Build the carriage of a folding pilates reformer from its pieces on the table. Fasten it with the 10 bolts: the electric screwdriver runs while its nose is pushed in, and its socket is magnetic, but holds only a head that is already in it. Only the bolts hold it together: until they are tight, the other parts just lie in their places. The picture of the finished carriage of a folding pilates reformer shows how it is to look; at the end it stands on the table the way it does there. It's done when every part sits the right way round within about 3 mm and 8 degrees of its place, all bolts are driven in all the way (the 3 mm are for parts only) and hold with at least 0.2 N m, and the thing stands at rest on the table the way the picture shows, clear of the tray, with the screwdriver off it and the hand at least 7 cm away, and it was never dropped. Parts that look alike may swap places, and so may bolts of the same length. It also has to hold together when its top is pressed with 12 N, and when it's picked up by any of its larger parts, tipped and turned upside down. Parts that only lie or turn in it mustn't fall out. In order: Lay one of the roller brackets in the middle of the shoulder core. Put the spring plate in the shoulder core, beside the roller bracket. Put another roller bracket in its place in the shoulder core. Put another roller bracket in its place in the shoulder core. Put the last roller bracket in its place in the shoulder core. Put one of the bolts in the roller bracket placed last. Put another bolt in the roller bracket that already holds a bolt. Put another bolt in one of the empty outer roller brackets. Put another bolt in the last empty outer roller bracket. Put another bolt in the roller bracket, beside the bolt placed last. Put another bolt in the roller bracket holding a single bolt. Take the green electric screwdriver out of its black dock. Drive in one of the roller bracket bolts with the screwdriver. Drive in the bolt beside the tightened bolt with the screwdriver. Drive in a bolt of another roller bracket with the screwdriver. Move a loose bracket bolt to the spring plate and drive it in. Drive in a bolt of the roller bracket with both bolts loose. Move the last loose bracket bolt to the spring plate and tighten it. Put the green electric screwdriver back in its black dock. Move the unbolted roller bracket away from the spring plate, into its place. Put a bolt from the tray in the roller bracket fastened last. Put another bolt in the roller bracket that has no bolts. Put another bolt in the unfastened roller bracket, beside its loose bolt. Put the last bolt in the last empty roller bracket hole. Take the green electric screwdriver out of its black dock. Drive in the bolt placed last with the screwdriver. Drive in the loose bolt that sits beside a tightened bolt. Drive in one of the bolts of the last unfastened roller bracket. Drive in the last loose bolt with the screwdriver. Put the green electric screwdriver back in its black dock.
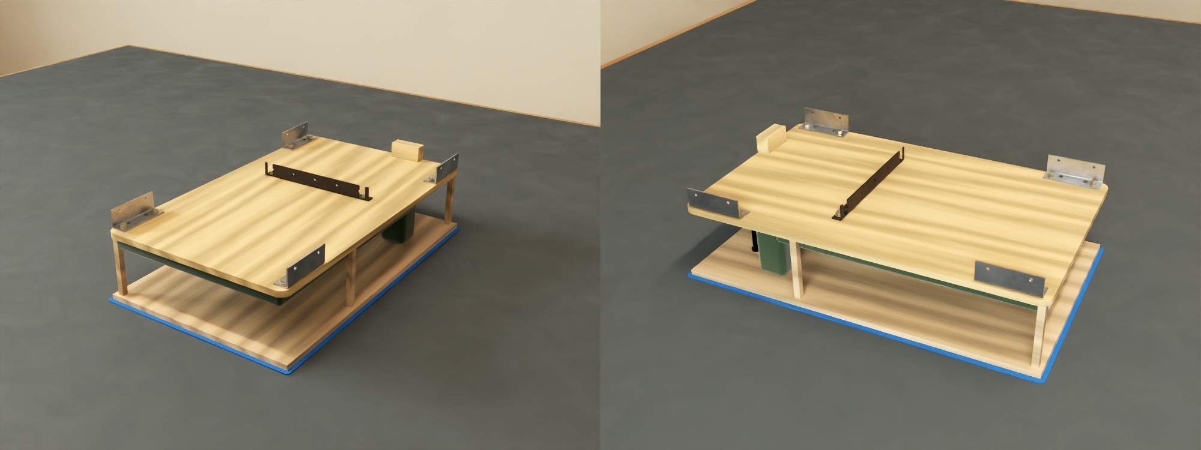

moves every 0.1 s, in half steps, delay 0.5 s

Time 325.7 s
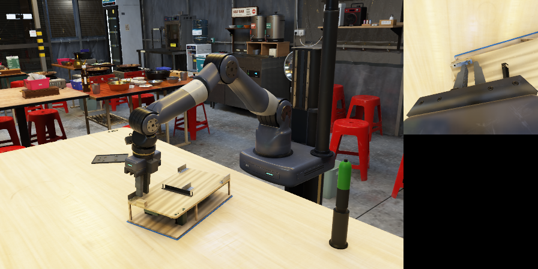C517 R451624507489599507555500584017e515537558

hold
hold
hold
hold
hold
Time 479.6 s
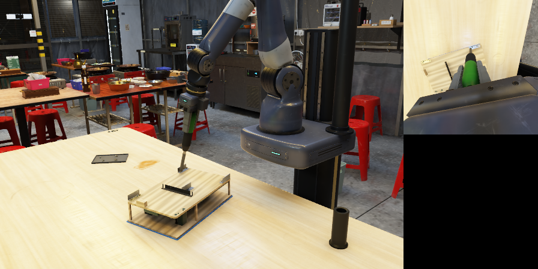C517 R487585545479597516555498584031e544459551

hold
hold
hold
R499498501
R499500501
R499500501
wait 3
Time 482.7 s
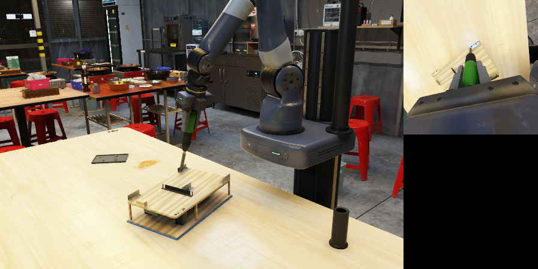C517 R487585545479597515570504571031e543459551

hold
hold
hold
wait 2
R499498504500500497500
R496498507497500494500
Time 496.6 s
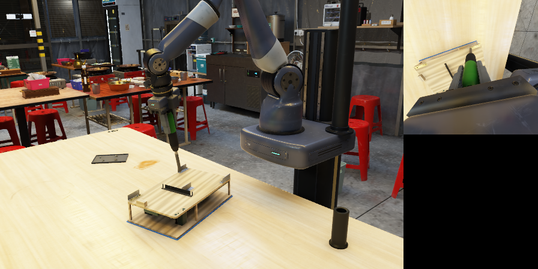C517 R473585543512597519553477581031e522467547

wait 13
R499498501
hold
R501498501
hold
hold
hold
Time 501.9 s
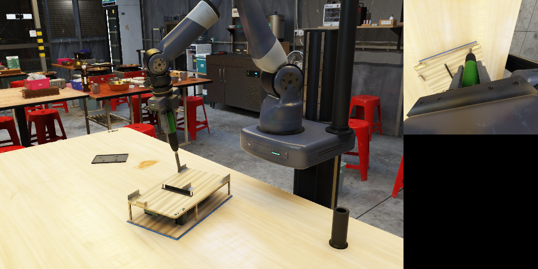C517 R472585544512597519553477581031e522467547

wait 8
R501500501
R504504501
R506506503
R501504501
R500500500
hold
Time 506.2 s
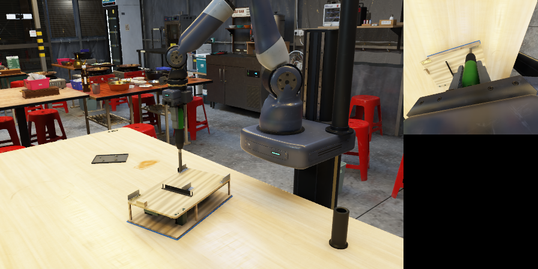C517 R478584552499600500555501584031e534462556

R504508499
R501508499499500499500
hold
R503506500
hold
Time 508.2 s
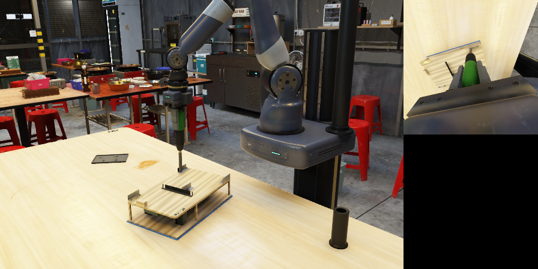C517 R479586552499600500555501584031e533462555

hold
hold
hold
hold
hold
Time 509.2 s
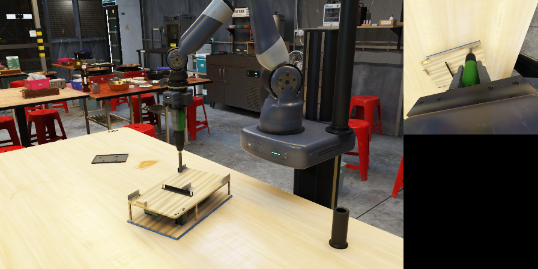C517 R479586552499600500555501584031e532462555

R503508500
R503508500
hold
hold
hold
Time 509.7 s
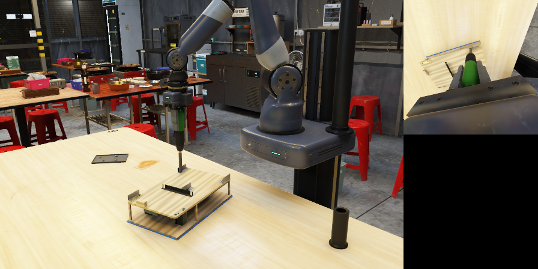C517 R479586552499600500555500584031e532462555

hold
hold
hold
hold
hold
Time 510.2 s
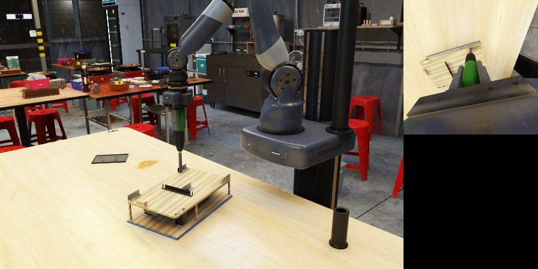C517 R479586552499600500555501584031e532462555

hold
hold
hold
hold
hold
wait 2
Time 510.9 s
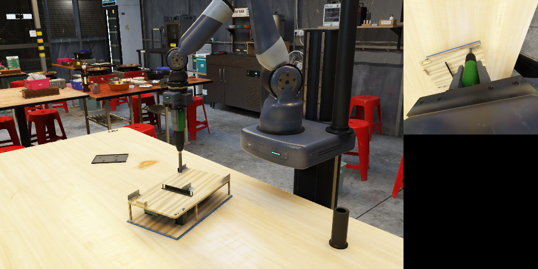C517 R479586552499600500555501584031e532462555

hold
hold
hold
hold
hold
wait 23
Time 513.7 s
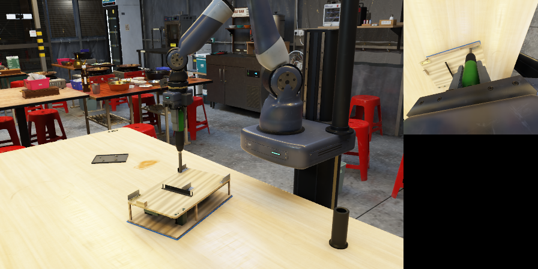C517 R479586552499600500555501584031e532462555

hold
hold
hold
hold
hold
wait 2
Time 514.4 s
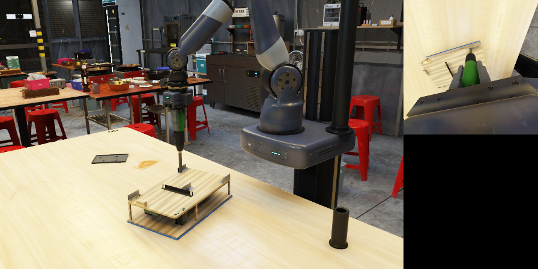C517 R479586552499600500555501584031e532462555

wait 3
R503504500
R503498500
R501490499
R504484499
R507480504
R511482511499500499500
R515490519
R515494519499500499500
R512496516
R507498510
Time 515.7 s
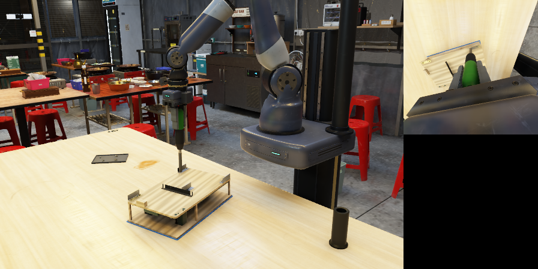C517 R479584552499600500555501584031e535461556

hold
hold
hold
hold
hold
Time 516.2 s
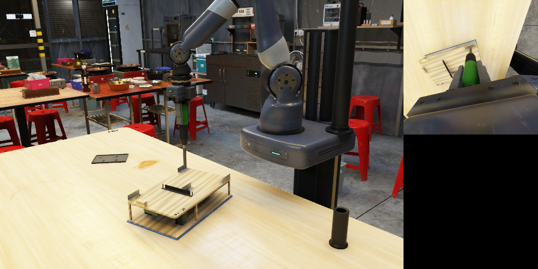C517 R482582556500600499555501584031e538460557

hold
R501498501
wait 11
R503498503
R504500507
R505502511
R507504516
R504504516
R503502511
R500502506
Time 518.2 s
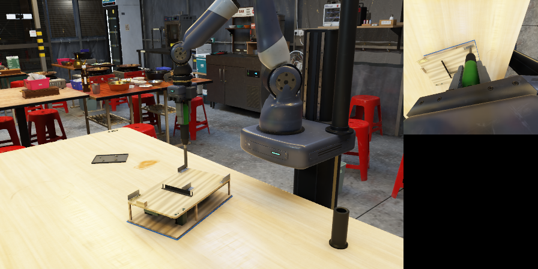C517 R483582556500600499555501584031e538460558

hold
R499500501
hold
hold
hold
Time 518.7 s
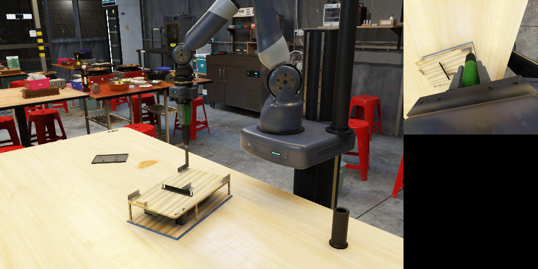C517 R484584560500600499555501584031e537460559

hold
hold
hold
hold
hold
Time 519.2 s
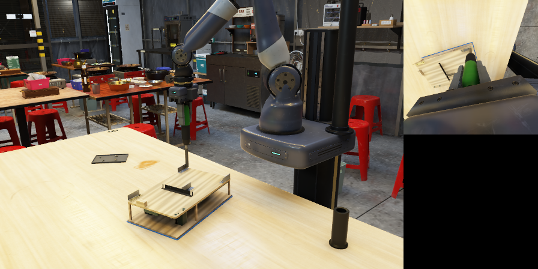C517 R483584560500600499555501584031e537460559

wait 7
R500496500
hold
hold
R500498500
hold
hold
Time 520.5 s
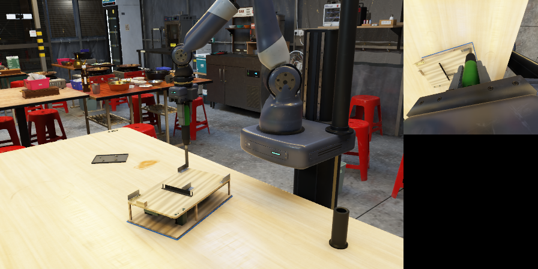C517 R483584560500600499555501584031e537460559

R500498500
hold
hold
hold
hold
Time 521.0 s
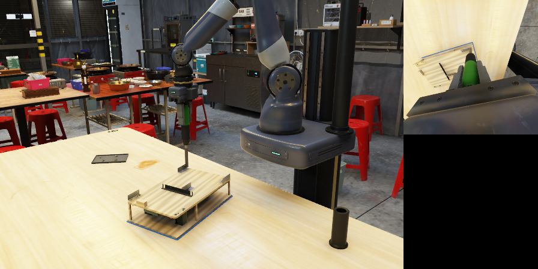C517 R483584560500600499555501584031e537460559

hold
hold
hold
hold
hold
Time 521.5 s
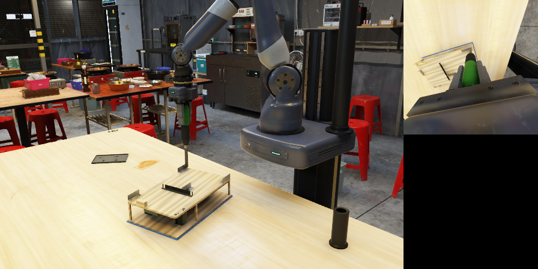C517 R483584560500600499555501584031e537460559

hold
R500502500
R500506500
R501502501
R503498500
hold
R501498499
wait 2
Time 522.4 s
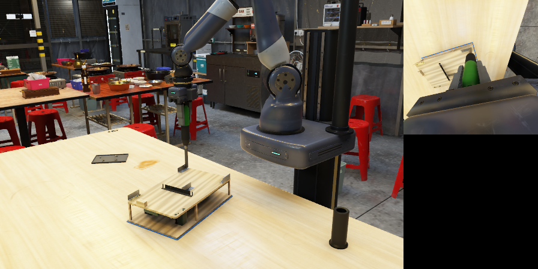C517 R483584560500600499555501584031e537460559

hold
hold
hold
hold
R500500500
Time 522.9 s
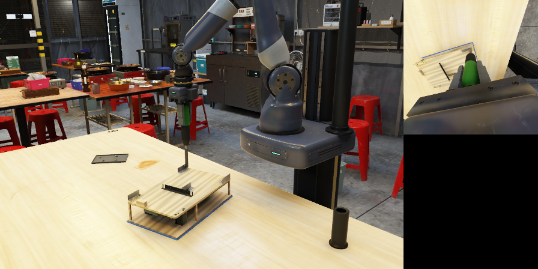C517 R483584560500600499555501584031e537460559

R501502501
hold
hold
R501502499
hold
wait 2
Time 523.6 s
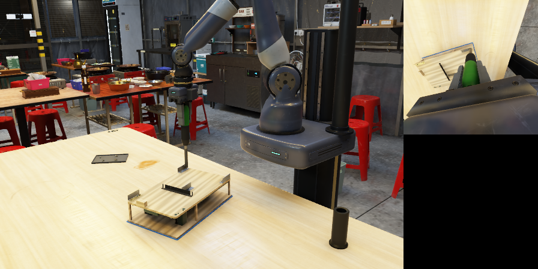C517 R483584560499600499555501584031e537460559

hold
R503502500499496499500
R503502500499476499500
R503500500499454499500
R503502500500444497500
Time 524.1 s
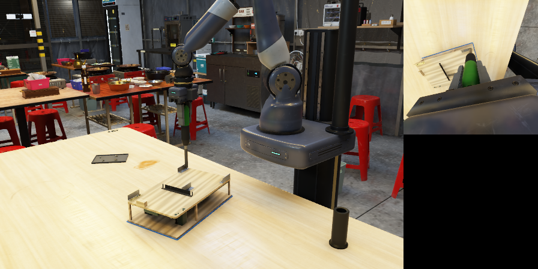C517 R483584560499600499555501584031e537460559

R501502501500456497500
R503502500500504497500
R501502499500552497500
R501502499500574497500
R501502499500578497500
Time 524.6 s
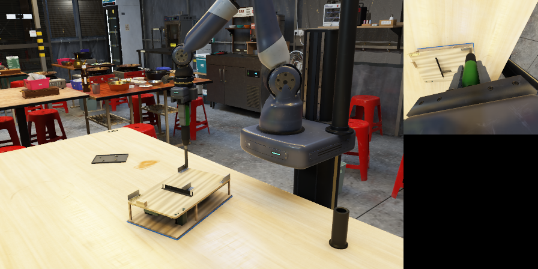C517 R483584560499600499529501596031e537460559

R501502499500578497500
R501500499500566500500
R501500499500514500500
R500498500500464500500
R500498500499444499500
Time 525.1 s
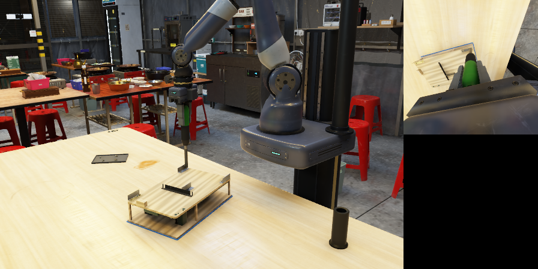C517 R483584560500600499559501581031e537460559

R500498500497448500500
R500498500499468501500
hold
hold
hold
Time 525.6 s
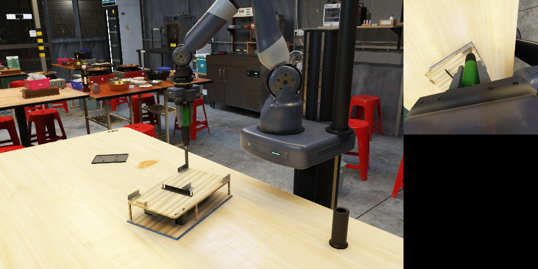C517 R483584560500600499566500575031e536461559

hold
hold
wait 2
R501494501
R501490501
R501486501
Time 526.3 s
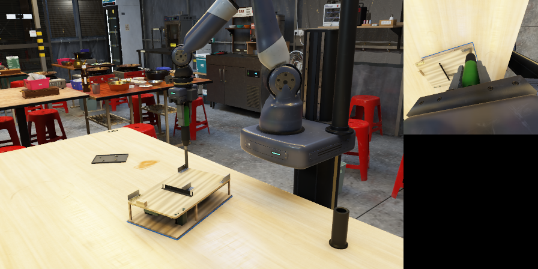C517 R483584560500600499555501583031e537460559

R500484497
R500488489
R499496484
R497500483
R497500486
R499500493
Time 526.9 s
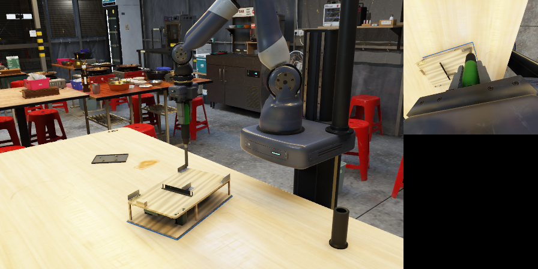C517 R483582560500600499555501583031e538460559

hold
R500498500
hold
hold
hold
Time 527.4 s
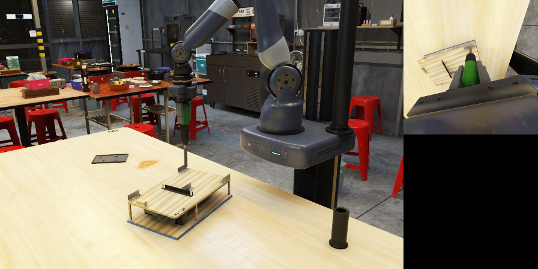C517 R483582556500600499555501583031e538460557

hold
hold
hold
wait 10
R500496500
R500494500
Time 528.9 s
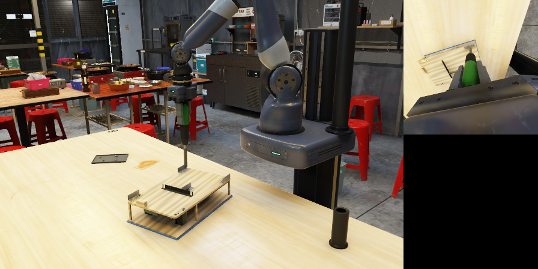C517 R483582556500600499555501583031e538460557

R500490500
R500488500500504500500
R499486493500512500500
R495486483500520500500
R489490472500532500500
R488496462501544499500
R488500456501550499500
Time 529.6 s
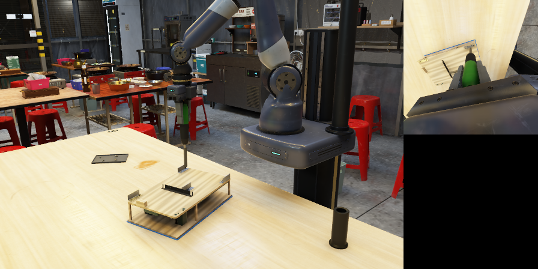C517 R483581556500600499556501583031e539460557

R485500453500554500500
R482498453499554501500
R481498452499554501500
R482498453500554500500
R482500453500554500500
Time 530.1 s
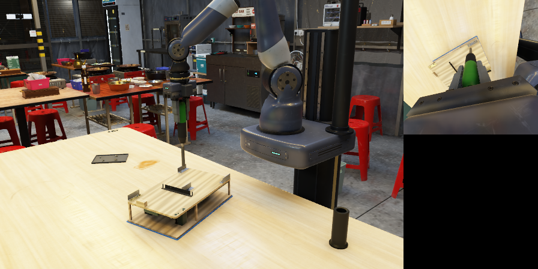C517 R480579550500600499574500567031e539460555

R482498453500556500500
R482494450500556500500
R482494453500554500500
R484496454500554500500
R485500459500552500500
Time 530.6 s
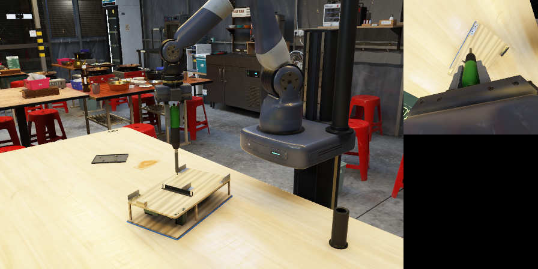C517 R475579535500600499599500517031e533462550

R488504464500544500500
R491506473500532500500
R495506483500520500500
R499508493499512501500
R501508499
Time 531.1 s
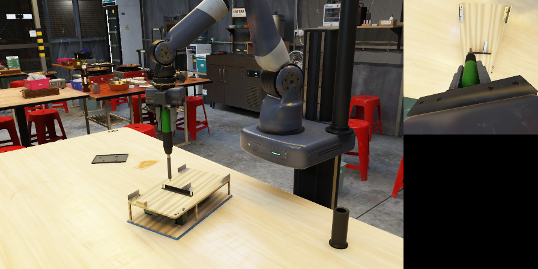C517 R470579523500600499595500470031e530464545

R503504500500500500500
hold
R500498500
hold
R500498503
